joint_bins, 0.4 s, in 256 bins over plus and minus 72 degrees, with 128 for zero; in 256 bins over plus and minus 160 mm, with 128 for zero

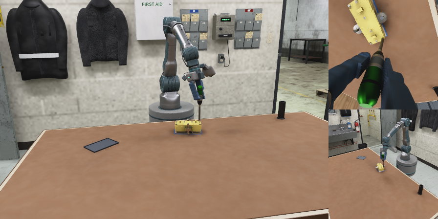R joints -37 4 117 14 44 -40, 393 320 190, 12 30 -95, -93 37 0, 30. Torso joints 17. Base. Camera 1818 651 550, -89 -35 -28, -36 93 -2

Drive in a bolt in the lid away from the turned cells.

128 128 128 128 128 128 1 128 128 128 128
